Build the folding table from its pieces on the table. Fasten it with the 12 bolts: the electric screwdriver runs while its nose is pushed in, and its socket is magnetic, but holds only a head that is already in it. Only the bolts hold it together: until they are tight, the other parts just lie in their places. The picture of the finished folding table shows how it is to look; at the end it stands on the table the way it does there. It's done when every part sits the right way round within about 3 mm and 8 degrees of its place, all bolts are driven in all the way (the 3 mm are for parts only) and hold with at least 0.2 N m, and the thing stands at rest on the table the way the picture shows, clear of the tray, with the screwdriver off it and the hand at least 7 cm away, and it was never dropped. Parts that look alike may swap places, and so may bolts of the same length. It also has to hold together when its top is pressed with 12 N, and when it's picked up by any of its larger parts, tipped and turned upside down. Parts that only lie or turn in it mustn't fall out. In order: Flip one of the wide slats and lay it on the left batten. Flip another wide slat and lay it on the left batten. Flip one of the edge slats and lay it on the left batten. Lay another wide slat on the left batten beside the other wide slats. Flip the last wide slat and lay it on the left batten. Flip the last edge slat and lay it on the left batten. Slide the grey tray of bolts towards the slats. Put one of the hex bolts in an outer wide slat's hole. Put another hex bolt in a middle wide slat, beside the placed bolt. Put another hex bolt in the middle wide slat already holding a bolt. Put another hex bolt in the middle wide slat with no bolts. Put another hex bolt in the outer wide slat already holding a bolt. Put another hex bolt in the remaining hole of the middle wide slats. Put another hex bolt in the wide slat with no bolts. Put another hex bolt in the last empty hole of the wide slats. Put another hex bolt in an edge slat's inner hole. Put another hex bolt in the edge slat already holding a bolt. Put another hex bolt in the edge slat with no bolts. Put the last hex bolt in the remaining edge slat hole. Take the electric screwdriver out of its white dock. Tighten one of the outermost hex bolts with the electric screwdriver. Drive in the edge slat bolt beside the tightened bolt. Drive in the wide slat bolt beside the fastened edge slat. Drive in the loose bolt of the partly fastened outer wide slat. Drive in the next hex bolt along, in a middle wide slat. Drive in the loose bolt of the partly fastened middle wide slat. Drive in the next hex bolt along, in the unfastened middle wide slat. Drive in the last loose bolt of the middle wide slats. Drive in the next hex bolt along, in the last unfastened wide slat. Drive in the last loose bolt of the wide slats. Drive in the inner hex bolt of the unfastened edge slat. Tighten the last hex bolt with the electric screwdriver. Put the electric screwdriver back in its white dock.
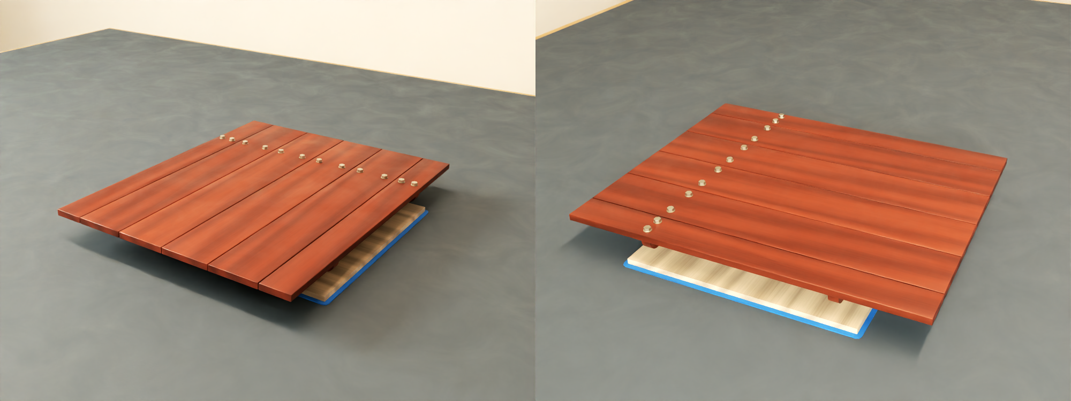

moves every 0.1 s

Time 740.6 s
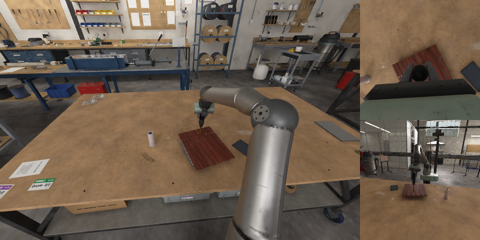C536 R535622429503591542600500494033e559550321

hold
hold
R500503500
R500499500
R500495499
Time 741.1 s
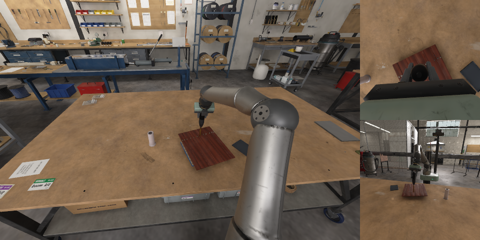C536 R535621429503591542600500494033e559550320

R501491500
R502486500
R506489502e505502500
R511495504
R514499505
